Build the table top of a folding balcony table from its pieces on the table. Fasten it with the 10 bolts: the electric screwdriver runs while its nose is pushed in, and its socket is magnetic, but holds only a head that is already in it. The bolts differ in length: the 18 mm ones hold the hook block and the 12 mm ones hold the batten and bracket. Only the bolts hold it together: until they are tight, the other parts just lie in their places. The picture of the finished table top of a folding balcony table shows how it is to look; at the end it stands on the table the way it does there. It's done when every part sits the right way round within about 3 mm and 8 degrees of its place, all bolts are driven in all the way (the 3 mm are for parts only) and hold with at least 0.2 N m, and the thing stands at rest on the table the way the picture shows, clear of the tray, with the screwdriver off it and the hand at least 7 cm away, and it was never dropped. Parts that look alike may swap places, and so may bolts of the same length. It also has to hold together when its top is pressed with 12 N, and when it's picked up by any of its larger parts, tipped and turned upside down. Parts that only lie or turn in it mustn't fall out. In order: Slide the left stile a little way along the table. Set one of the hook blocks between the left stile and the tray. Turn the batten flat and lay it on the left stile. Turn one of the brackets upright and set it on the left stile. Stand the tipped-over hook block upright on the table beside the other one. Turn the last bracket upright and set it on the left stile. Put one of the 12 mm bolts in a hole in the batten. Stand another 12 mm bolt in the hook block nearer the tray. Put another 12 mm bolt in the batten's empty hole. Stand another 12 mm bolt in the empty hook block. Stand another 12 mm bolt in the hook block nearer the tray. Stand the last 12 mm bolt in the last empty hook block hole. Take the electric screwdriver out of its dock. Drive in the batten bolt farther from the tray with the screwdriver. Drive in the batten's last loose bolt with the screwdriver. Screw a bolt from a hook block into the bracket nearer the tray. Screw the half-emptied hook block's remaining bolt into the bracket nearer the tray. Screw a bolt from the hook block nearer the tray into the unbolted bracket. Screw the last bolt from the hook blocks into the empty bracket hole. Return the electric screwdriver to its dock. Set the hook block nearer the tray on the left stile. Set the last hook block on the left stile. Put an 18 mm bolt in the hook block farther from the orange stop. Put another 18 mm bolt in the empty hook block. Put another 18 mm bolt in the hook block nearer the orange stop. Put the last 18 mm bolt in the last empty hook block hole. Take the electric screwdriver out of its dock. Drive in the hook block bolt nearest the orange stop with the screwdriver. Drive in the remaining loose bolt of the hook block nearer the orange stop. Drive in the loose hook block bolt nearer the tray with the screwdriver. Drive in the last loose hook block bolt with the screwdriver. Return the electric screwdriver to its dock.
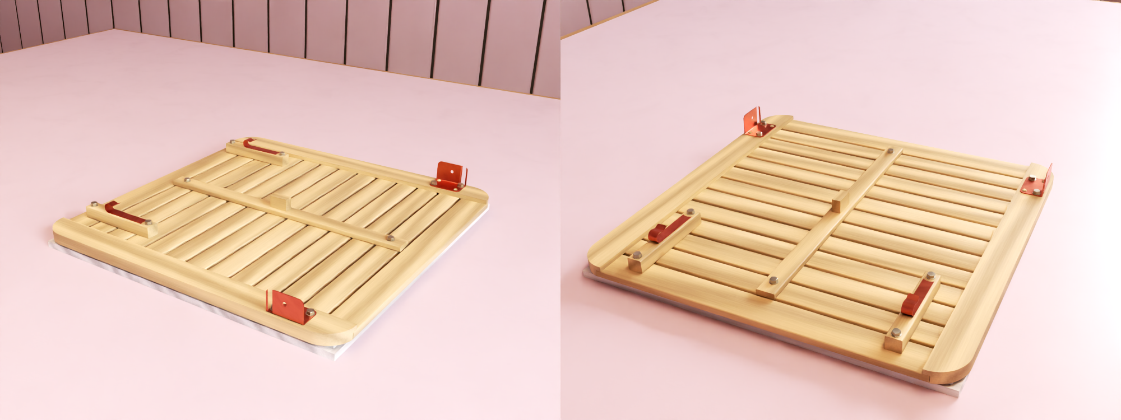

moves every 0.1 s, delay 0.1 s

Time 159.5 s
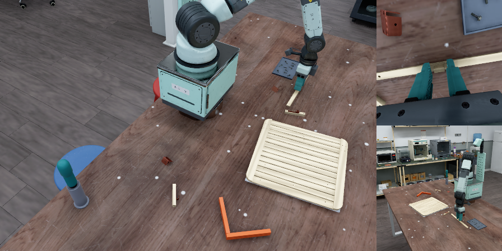C546 R623719519500600500554500584028e586588520

R501503500
R500503500
R500502500500500500472
hold
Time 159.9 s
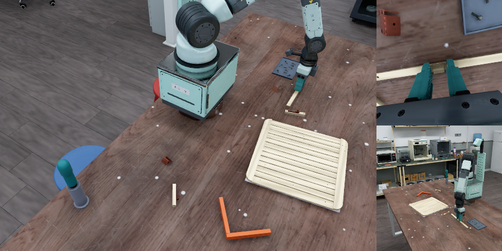C546 R623720519499600500554500584028e586589520

hold
hold
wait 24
R500495500
R499486499
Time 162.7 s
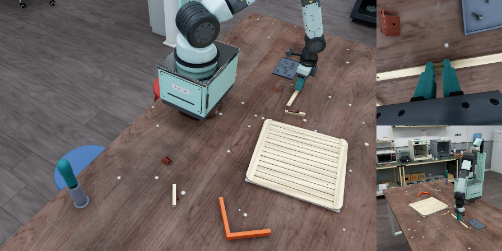C546 R623720519499600500554500584017e586589520

R498478492
R495473479500499500500
R492474467
R491479459500498500500
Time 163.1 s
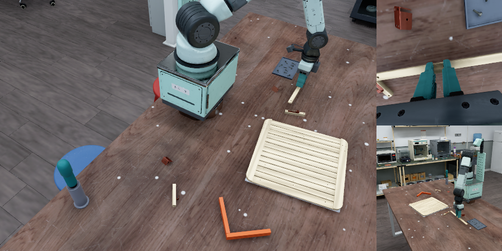C546 R622712515500600500554500584017e583581517

R489484452500497500500
R488488452500497501500
R488490450500498501500
R488492450500498500500
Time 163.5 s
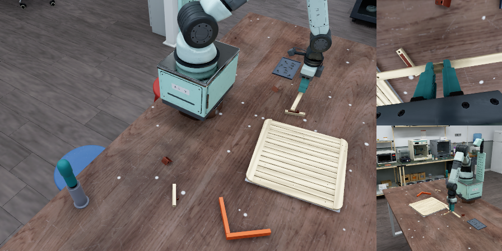C546 R617704495499600500551500586017e581572502

R488494449500498500500
R488495451500497500500
R487497450499497500500
R487499450
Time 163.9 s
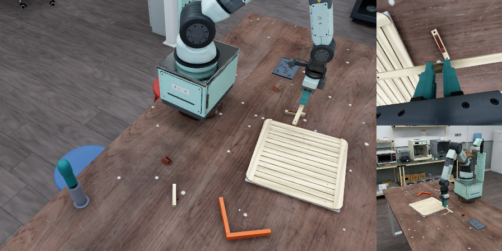C546 R612701474500600501548499588017e579569485

R488501450500498500500
R488501450500497500500
R488503449500497500500
R489505451500498500500
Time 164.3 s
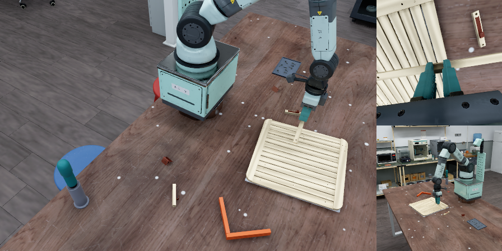C546 R606701451500600501544500590017e576568469

R489508452499498500500
R488512454499498501500
R489515459500498501500
R492518469500498500500
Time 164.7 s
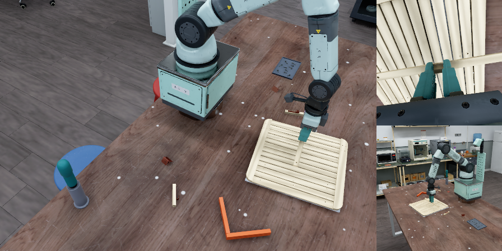C546 R600705430499600500541500591017e573573453

R496519479
R498518488
R499513496
R499507499
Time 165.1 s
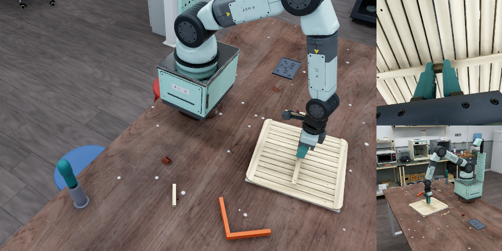C546 R598713420499600500539500592017e573580444

hold
hold
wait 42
R501502500
R501503500
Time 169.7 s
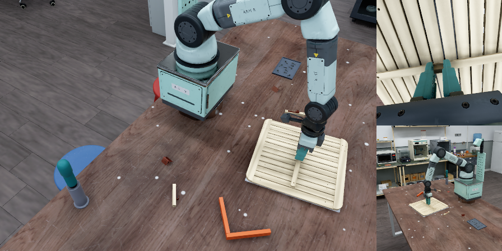C546 R598714420499600500539500592017e574581443

R501503500
R501503500
R500503500
R500502500
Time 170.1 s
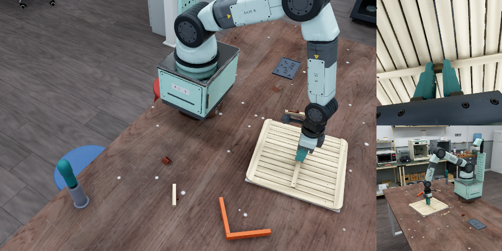C546 R598716420499600500539500592017e574583443

R500502500
R500502500
hold
R500500500500500500500
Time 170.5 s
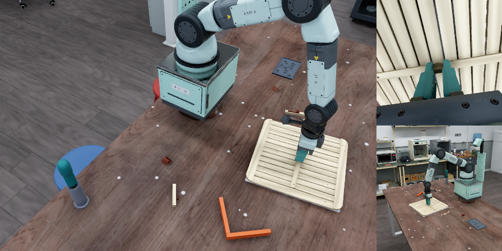C546 R598716420499600501539500592017e574583443

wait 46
R500501500
R500502500500500501500
hold
hold
R500501500
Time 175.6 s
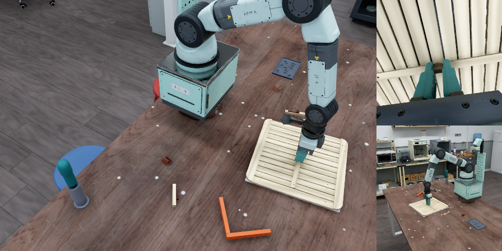C546 R598716420498600501539500592017e575583443

hold
hold
R500501500
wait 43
R500501500500500500515
R500501500500500500511
hold
hold
hold
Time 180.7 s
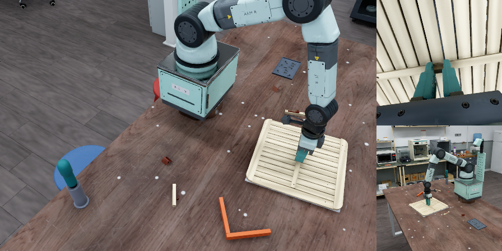C546 R598717420498600501539500592017e575584443

hold
hold
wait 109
R498494500
R497484499500499499500
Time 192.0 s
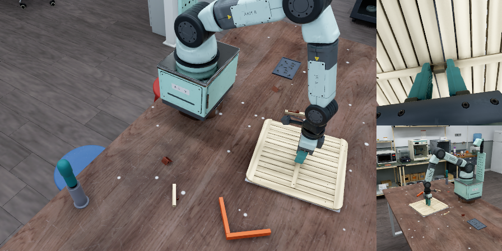C546 R598717420498600501539500592028e575584443

R488477496501496498500
R473475492502492498500
R460478489504489497503
R454484489504487495500
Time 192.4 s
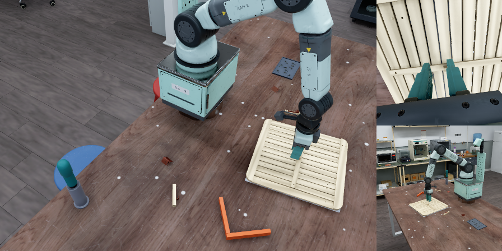C546 R590707418501600503531497595028e567575441

R451488489504486495506
R449490490504486495500
R449492492504486494503
R448493493504485494500
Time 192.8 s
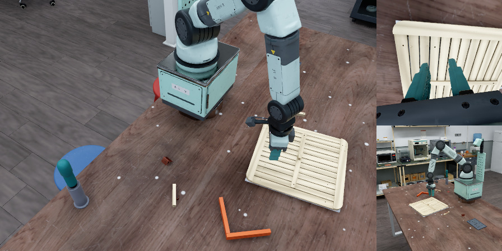C546 R568702413508599509510490599037e544568428

R448495495503486494503
R448496497503486494500
R448497498503486493503
R447499499503485493500
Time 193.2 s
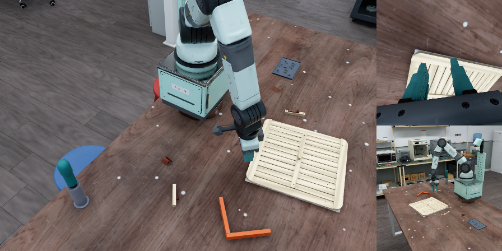C546 R546699412515598516487486598043e516566421

R448500502502485493503
R447501503502486492500
R447501505502486491503
R449502506501486492500
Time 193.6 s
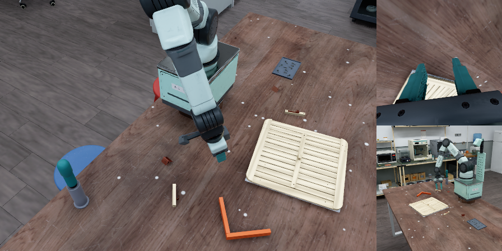C546 R523699413522595523464486592049e488569421

R447504507501486491500
R447506508501485491500
R449508509501485491500
R451511510500486491500
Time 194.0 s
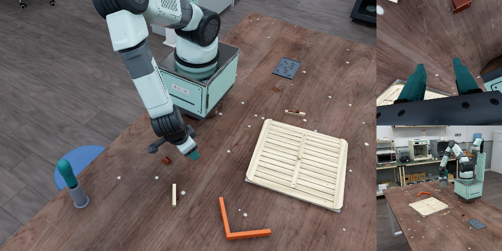C546 R500701416529591530443491582049e462575429

R458515510500488491504
R466520509500490493500
R478521507500493496500
R489519503500497498497
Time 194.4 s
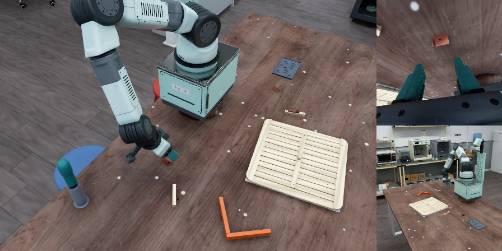C546 R483709420534587535429499571053e445586436

R496514501
hold
hold
hold
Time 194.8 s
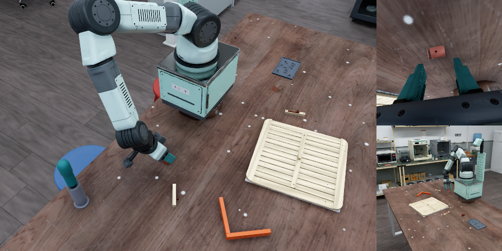C546 R482713421535587536428500570050e442591436

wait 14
R500501500500500500492
R500504499
R500508498
R499510499
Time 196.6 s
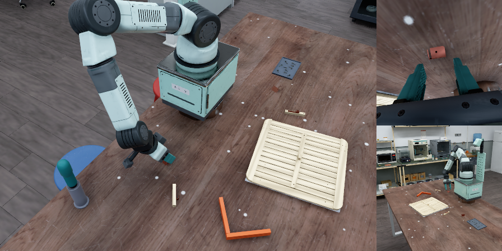C546 R482714421535587536428500570046e443592435

R499510500
R500508500
R500507500
R500506500
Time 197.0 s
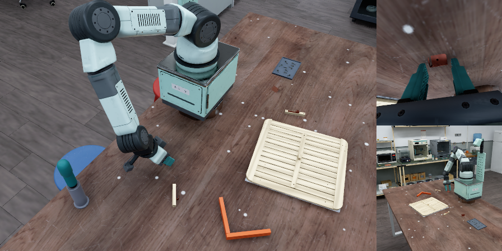C546 R481718420535587536428500570042e442595434

R500505500499500500460
R500503499500500500460
R500501500500500500460
hold
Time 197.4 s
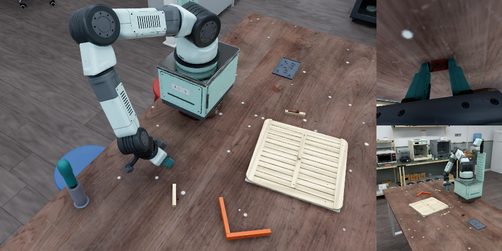C546 R481720420535587536428500570031e442597433

hold
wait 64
R501497500
R501488499500501501500
R504480497501502504500
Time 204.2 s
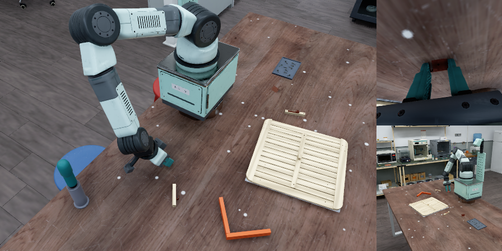C546 R482720420535587535428500570031e442597433

R514477491501505511500
R524479484502507519500
R531483480501509524500
R532489480500511525500
